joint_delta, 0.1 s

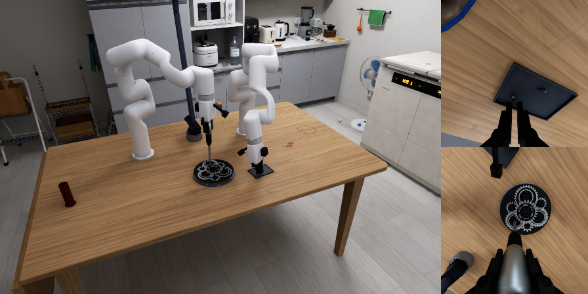R joints 30 -10 16 124 4 66 -3, 344 -20 247, -1 1 -100, 73 -68 -1, 34. L joints 4 16 15 134 -32 26 -99, 504 186 41, 18 11 -98, -56 83 -1, 8. Camera 1560 -420 902, -80 30 -52, 37 93 -3

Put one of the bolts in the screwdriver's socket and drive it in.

R500501500502500497500488 L500500500500500500500501
